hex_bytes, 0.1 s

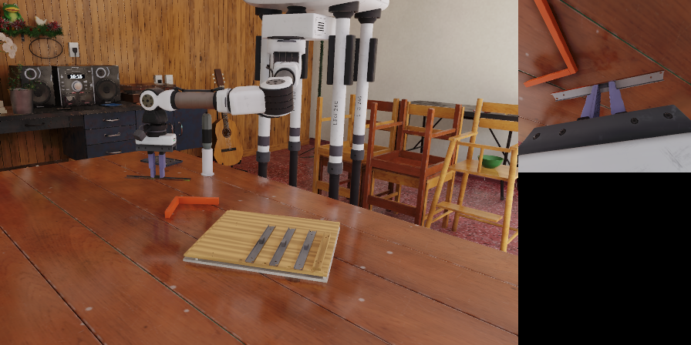R -304 356 1259, 0 100 0, -100 0 9, 17. Base. Camera 439, 0 27 96, 100 -2 0

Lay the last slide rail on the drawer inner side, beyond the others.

8E67597F87FE7FD706E66800800800
